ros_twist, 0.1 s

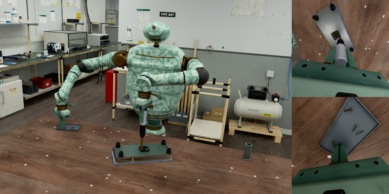R 313 -553 775, 0 0 -100, 38 93 0, 2. L 484 65 992, 1 0 -100, 99 -15 1, 29. Base. Camera 1757 454 1515, -92 -27 -29, -30 95 5

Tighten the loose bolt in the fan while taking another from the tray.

right_twist: {linear: {x: 0.000, y: 0.000, z: 0.000}, angular: {x: 0.00, y: 0.00, z: 0.00}}
right_gripper: {position: 0.000}
left_twist: {linear: {x: 0.008, y: -0.010, z: -0.002}, angular: {x: 0.00, y: 0.00, z: 0.00}}
left_gripper: {position: 0.019}
cmd_vel: {linear: {x: 0.000, y: 0.000}, angular: {z: 0.00}}
